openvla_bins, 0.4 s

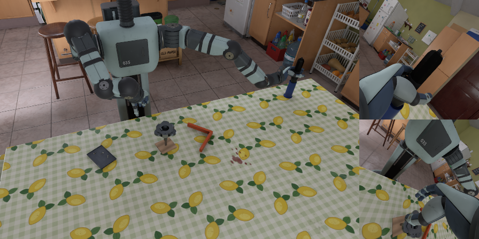R -160 -42 1016, -1 72 69, 21 -67 71, 45, tips 12 10 105, 20 67 105, 6 67 105, -8 34 55. L 648 -246 1343, 97 16 -19, -25 66 -71, 44, tips 13 -14 104, 17 -70 105, 3 -71 105, -10 -73 102. Base. Camera 882, 1 -74 -68

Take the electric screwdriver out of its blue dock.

128 128 128 128 128 128 141 128 128 128 128 128 128 128 128 128 128 128 128 139 129 126 128 128 128 142 127 140 129 128 124 128 128 127 129 128 131 128 128 128 128
